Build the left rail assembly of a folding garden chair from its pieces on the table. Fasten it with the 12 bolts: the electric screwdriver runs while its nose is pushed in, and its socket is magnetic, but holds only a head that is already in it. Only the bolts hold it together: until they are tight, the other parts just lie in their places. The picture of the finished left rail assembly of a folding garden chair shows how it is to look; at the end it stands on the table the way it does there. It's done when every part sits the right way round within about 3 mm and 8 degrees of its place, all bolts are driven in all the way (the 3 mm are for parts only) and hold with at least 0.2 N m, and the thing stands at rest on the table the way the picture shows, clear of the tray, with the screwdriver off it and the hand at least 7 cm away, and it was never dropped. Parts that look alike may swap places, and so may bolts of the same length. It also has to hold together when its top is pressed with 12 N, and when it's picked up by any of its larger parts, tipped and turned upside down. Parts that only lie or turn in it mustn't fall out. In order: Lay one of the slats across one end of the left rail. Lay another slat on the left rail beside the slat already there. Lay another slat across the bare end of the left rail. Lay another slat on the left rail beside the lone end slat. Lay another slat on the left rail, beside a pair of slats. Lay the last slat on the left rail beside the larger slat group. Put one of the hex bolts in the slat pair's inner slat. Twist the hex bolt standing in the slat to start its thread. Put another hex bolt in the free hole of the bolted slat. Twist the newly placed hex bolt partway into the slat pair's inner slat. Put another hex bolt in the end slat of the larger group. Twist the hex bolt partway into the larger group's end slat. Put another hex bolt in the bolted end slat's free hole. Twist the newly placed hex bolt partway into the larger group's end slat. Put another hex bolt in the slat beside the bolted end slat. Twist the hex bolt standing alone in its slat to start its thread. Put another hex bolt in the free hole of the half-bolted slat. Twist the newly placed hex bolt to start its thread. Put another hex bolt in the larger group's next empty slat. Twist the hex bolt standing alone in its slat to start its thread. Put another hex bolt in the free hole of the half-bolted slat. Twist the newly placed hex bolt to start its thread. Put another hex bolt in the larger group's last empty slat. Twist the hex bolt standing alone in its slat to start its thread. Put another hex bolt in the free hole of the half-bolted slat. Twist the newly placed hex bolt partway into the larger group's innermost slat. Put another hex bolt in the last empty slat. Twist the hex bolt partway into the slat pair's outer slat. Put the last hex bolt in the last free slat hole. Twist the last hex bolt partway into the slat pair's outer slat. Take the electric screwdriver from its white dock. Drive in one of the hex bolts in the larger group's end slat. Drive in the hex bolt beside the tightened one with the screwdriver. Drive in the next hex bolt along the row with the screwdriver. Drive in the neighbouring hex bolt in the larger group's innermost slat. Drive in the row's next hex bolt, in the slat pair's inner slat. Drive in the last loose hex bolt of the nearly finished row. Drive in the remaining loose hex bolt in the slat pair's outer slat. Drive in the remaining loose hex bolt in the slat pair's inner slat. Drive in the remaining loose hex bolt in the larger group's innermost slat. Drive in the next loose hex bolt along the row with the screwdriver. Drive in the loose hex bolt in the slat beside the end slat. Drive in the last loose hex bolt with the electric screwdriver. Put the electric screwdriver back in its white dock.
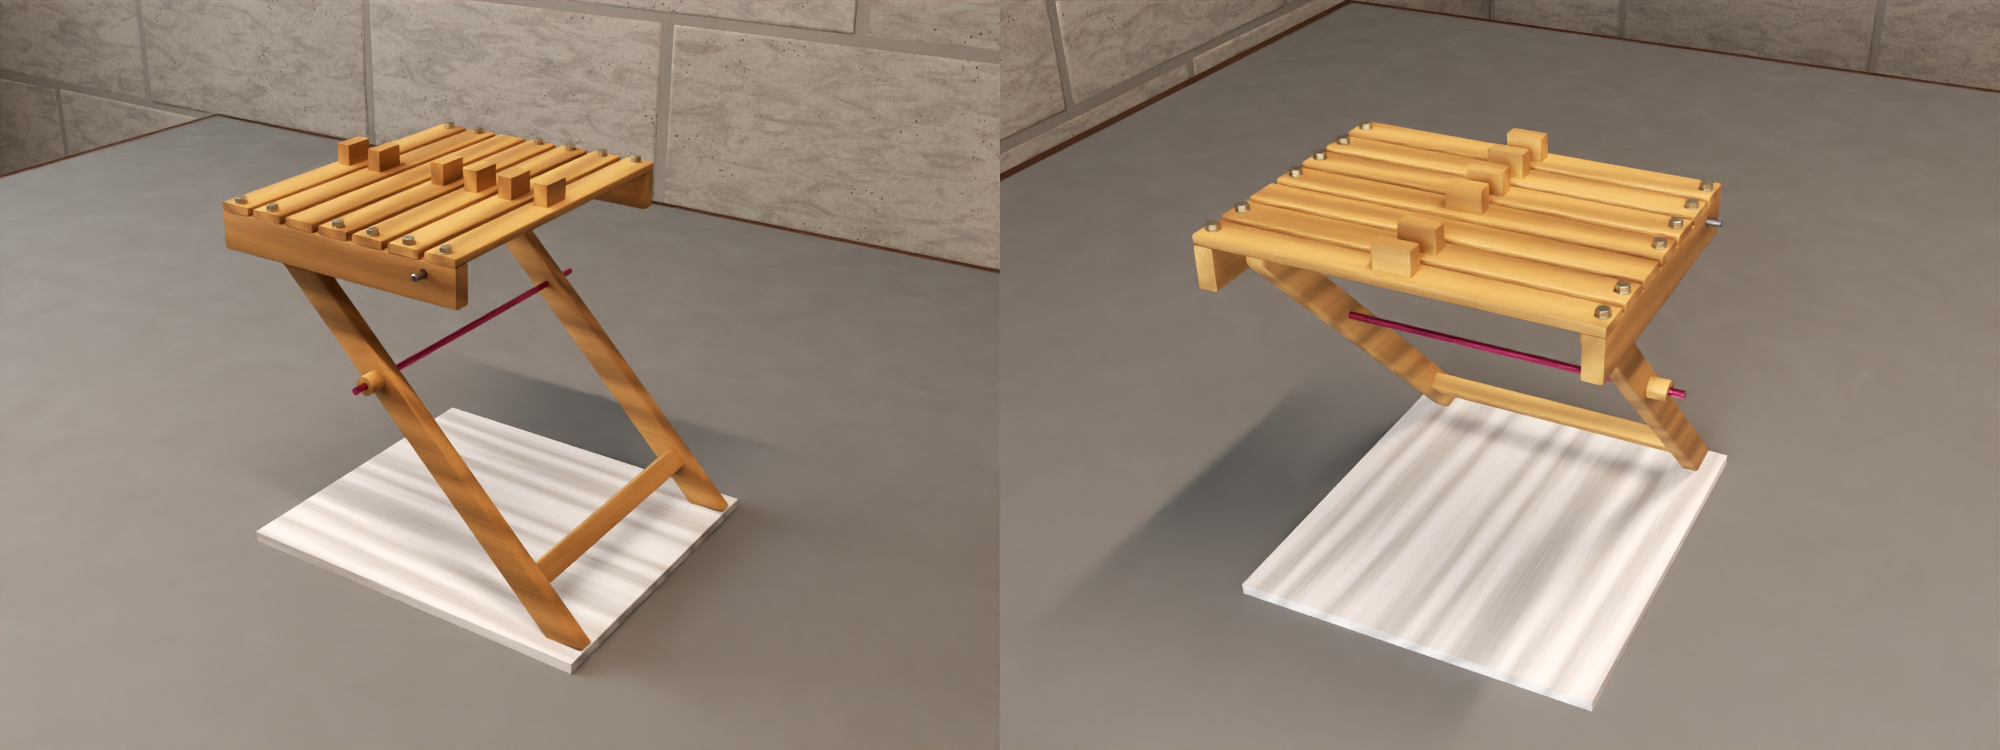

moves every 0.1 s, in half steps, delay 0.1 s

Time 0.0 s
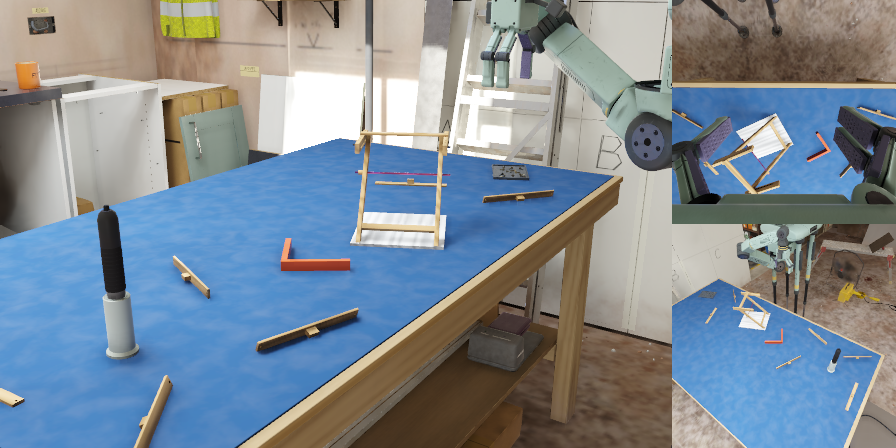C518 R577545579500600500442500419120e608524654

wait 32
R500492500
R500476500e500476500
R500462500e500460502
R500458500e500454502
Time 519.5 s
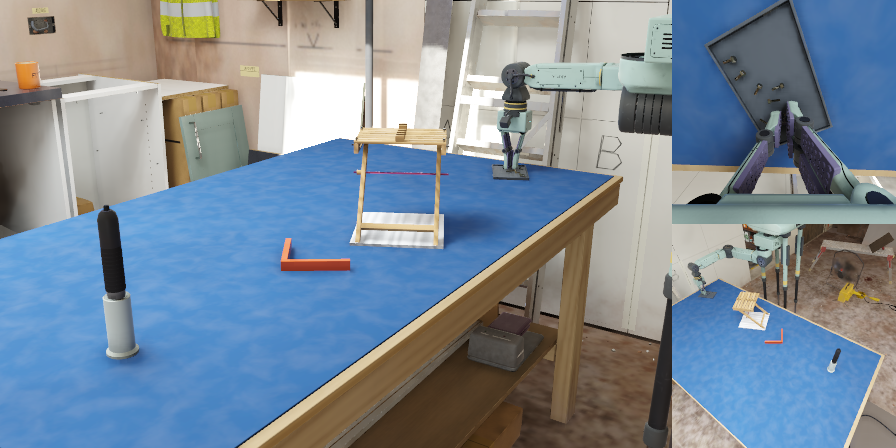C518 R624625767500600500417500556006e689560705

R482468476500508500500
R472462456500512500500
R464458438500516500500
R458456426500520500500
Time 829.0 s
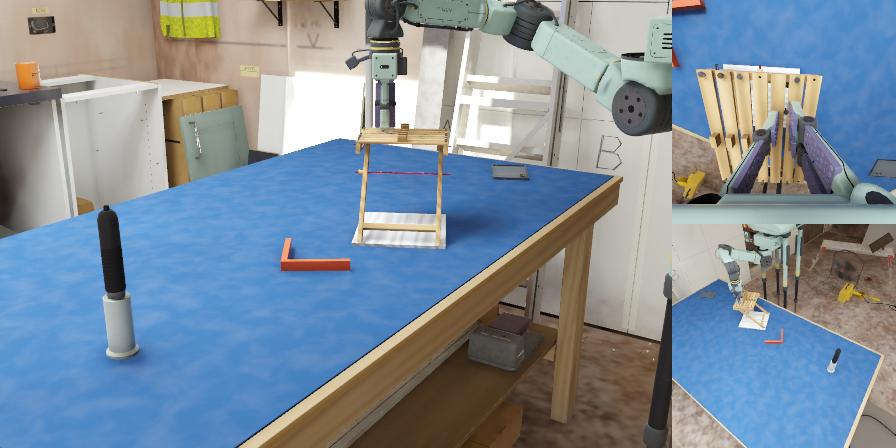C518 R527575657500600499506501600013e610527689

R498498504500432500500
R498498504500422500500
R498500504502422498500
R498500504502420500500
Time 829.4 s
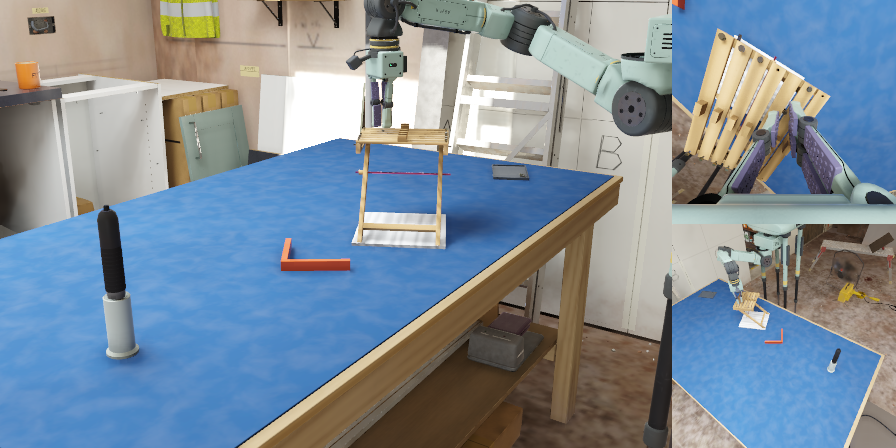C518 R526574658501600500451501587013e608531690

R498502504500418500500
R498502504500418500500
R498500504500420500500
R500500502502432500500
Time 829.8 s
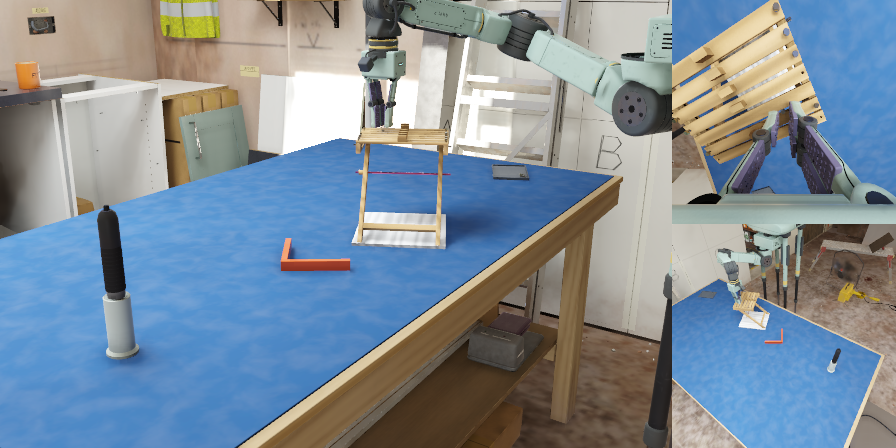C518 R526574658501600500411501545013e607534691

R500500504502444500500
R500498502500460500500
R500498502500476500500
R500500502500490500500
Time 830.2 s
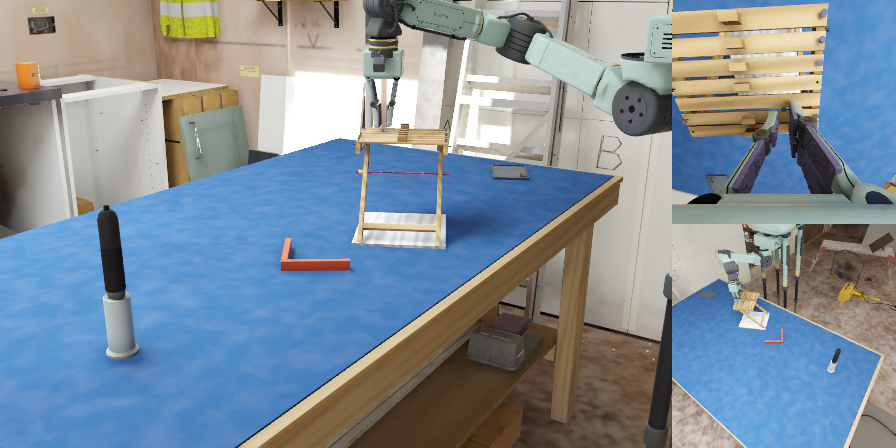C518 R526574659501600501401500517013e607535691

hold
hold
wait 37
R500502500
R500506498
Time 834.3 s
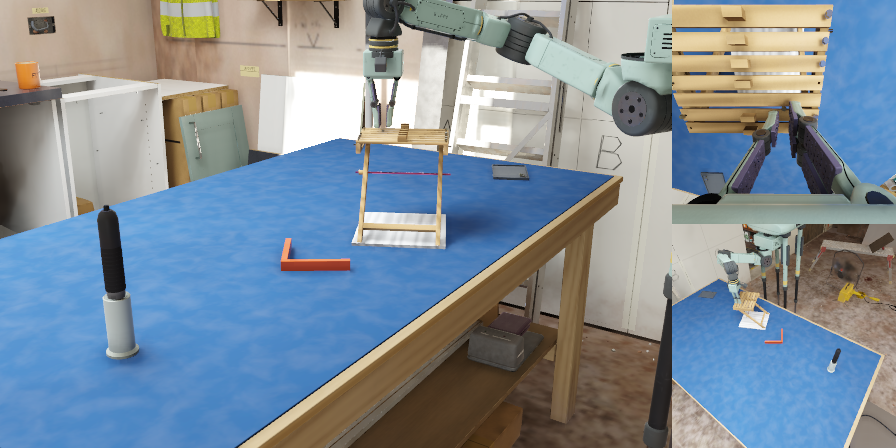C518 R526574659501600501401500515013e607536691

R500508498500502500500
R500510498
R500508500
R500506500
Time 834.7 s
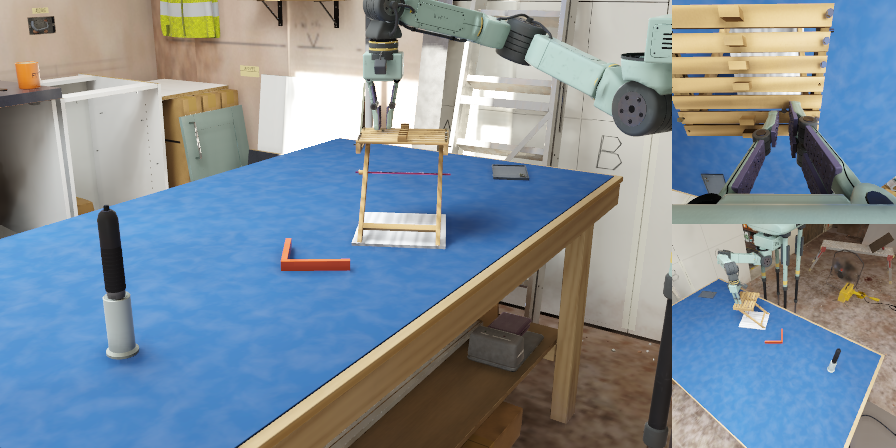C518 R526576659501600501401500515013e607536691

R500506500
hold
R500504500
hold
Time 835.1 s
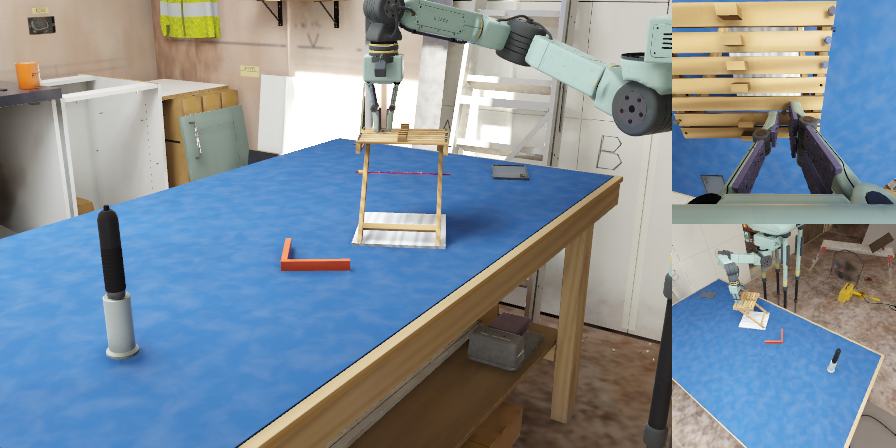C518 R526577659500600501401500515013e607537692

hold
hold
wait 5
R500504500500500498488
hold
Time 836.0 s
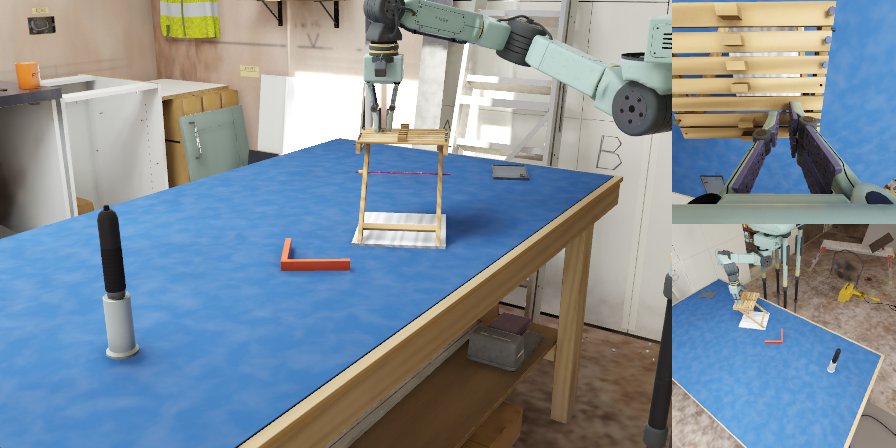C518 R526577659500600501401500515013e607537692

hold
hold
hold
hold
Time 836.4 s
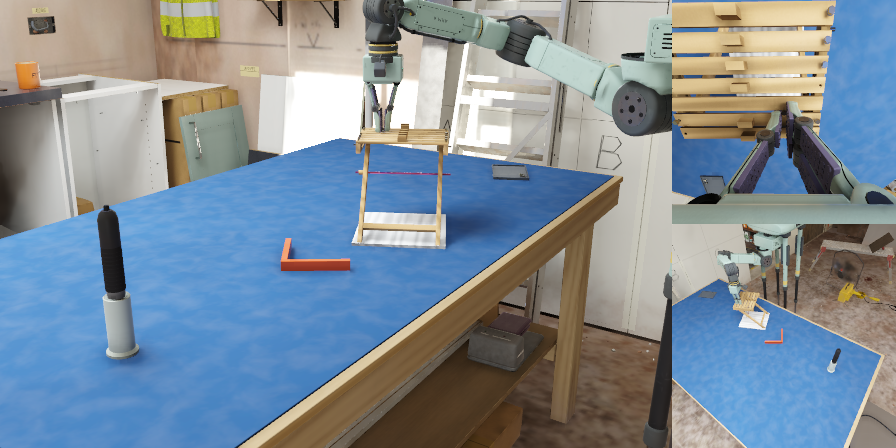C518 R526577659501600501401500516005e607537692

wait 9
R500498500
R500492500
R500486500
R500484500
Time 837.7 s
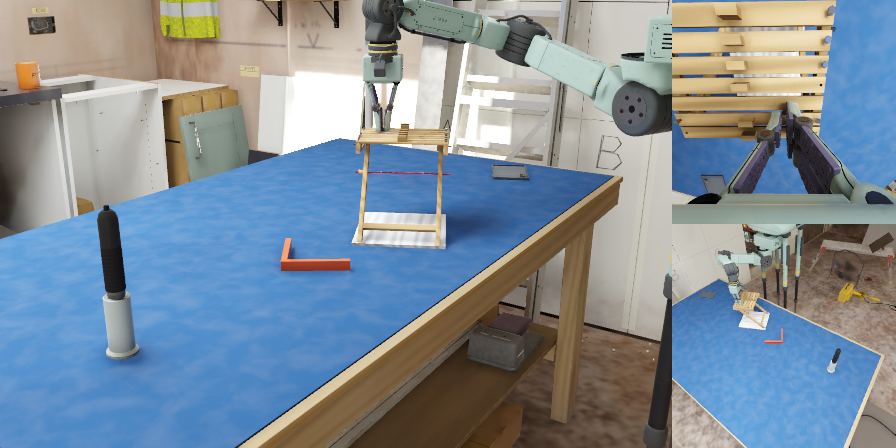C518 R526576659501600501401501515005e607536691

R500486500
R500488500
R496484498500496500500
R492480496500492500500
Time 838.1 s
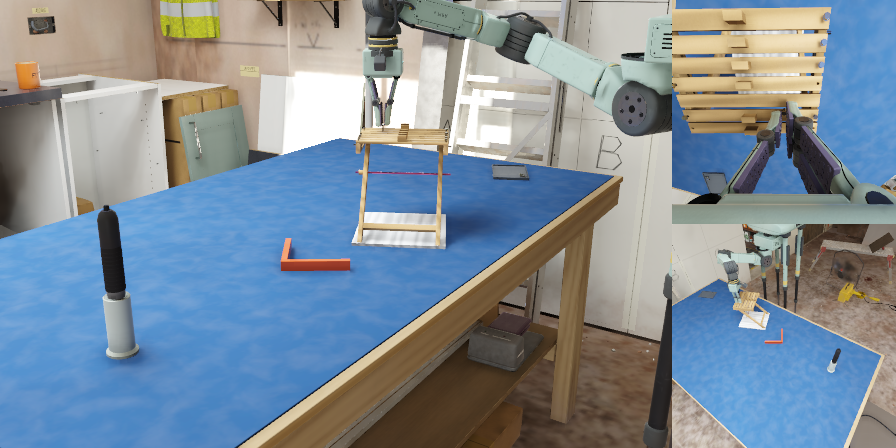C518 R526573659501600501401501515005e606535690

R484482490502484500500
R476490486502476500500
R468496484502470500500
R466500484500468500500
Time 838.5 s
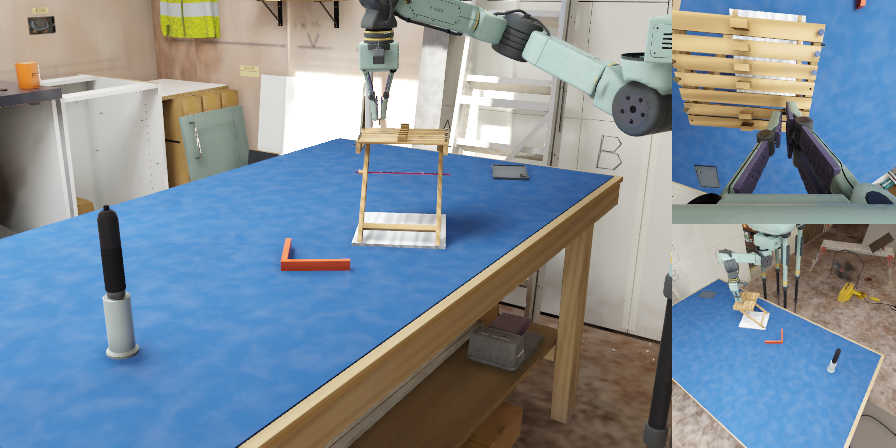C518 R522570657501600501400501501005e601534686

R468502484500468502500
R468502484502470502500
R474504486502476502500
R482506490500482500500
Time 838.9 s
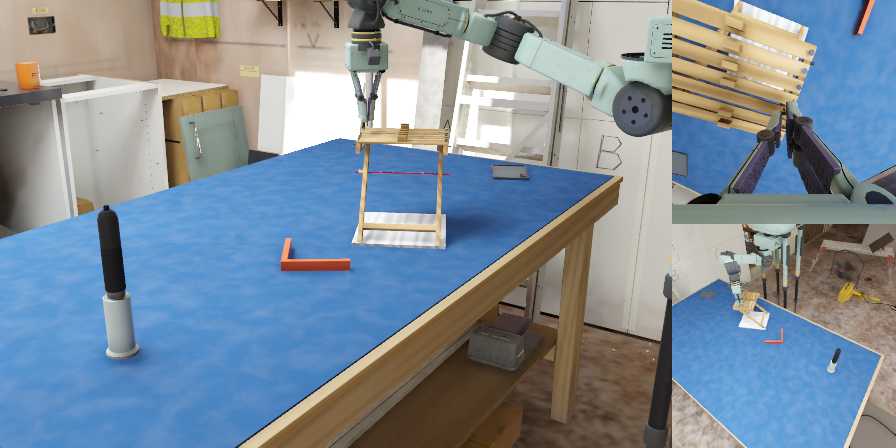C518 R516570654500600502402501481005e597535682

R490506496500490500500
R496504498
hold
hold
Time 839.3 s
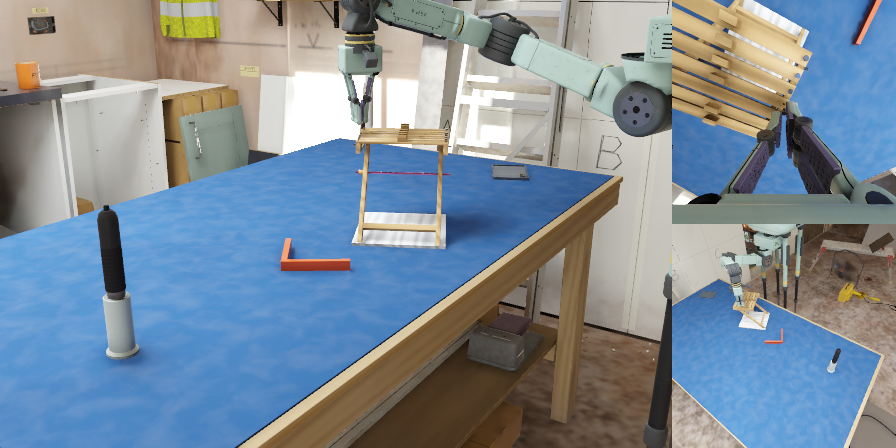C518 R513571652500600502404501473005e595535681

hold
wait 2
Re504492500
hold
R500500500
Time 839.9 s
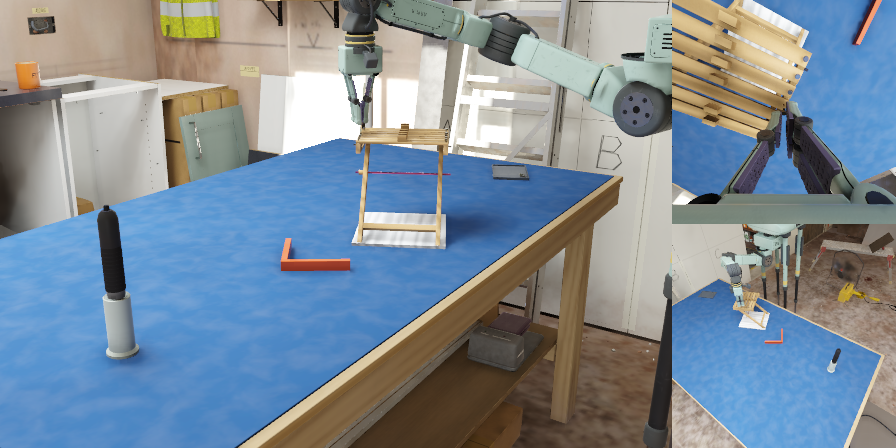C518 R513571652500600502404501473005e595534680

hold
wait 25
R500504500500498500500
R500506498
R502510498498498502500
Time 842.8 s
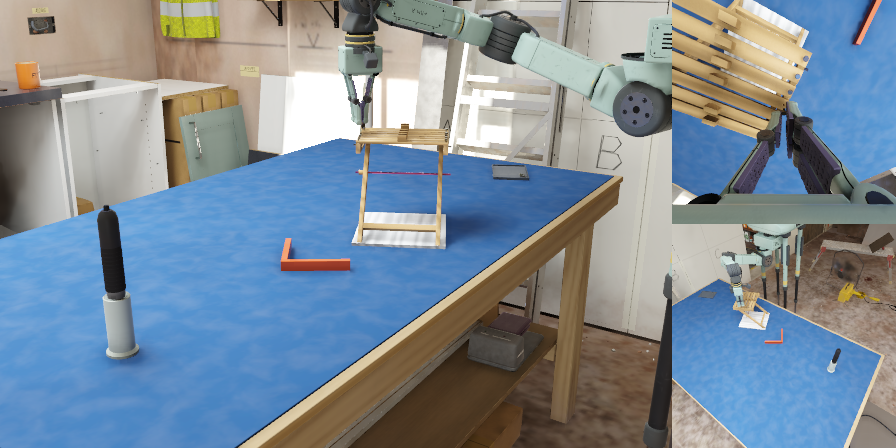C518 R513572652500600502404501473005e595535681

R502510498498498502500
R502508500
R500506500
R500506500
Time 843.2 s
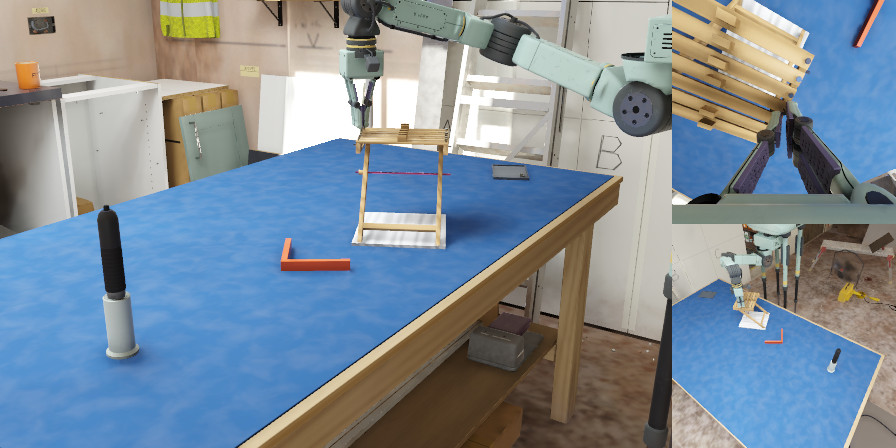C518 R513574652499600501404500472005e596536682

R500506500
R500506500
R500506500
hold
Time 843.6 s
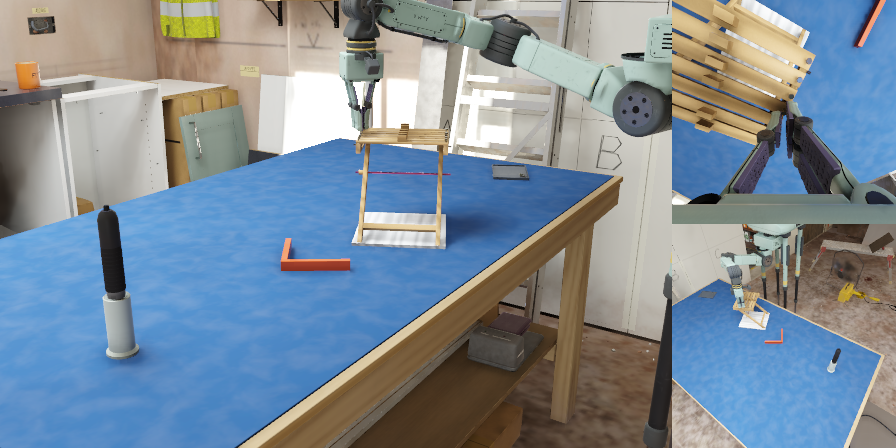C518 R513575652499600501404500472005e596536682

R500504500
R500506500
R500506500
R500504500
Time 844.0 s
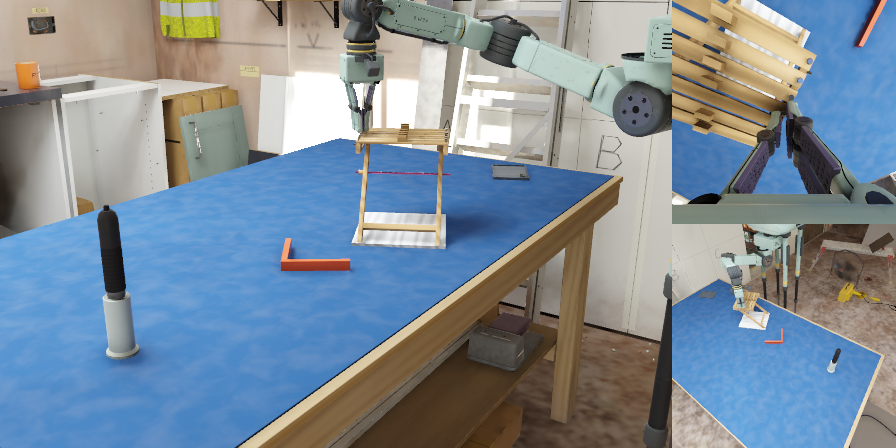C518 R513576652499600502404500472005e596537682

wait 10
R498504500
R500504502
hold
R502504500
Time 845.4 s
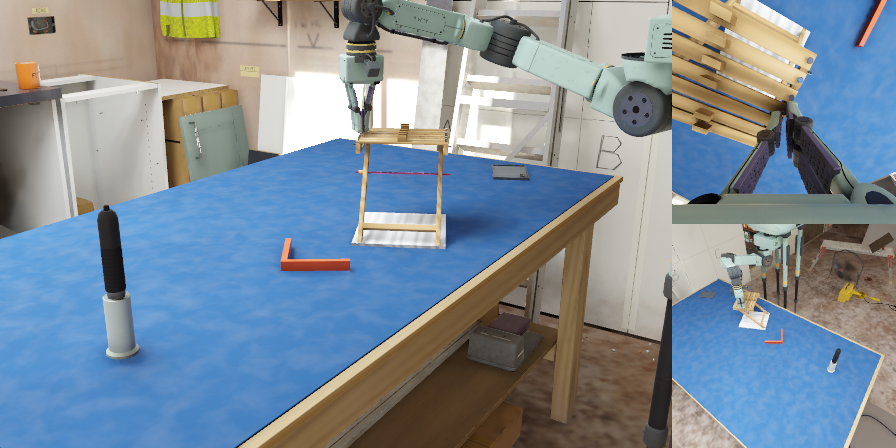C518 R513576652499600501404499472005e596537682

hold
R502504498
R502504496
R500504496
